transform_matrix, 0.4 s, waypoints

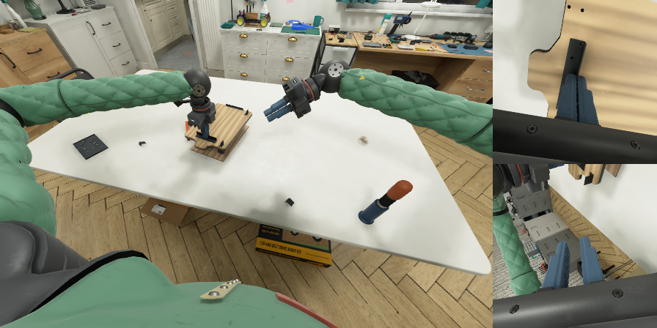R 627 67 242, -37 78 -50, 21 -46 -86, 15. L 642 316 101, 1 5 -100, 98 -20 0, 0. Camera 137 21 574, 63 16 -76, 24 -97 0
right matrix: 0.906 0.210 -0.368 0.627 0.424 -0.457 0.782 0.067 -0.004 -0.865 -0.502 0.242; gripper: 0.015
left matrix: 0.198 0.980 0.013 0.642 0.979 -0.198 0.045 0.316 0.047 0.004 -0.999 0.101; gripper: 0.000

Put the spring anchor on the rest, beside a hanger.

left matrix: 0.198 0.980 0.012 0.643 0.979 -0.198 0.044 0.316 0.046 0.003 -0.999 0.100; gripper: 0.013
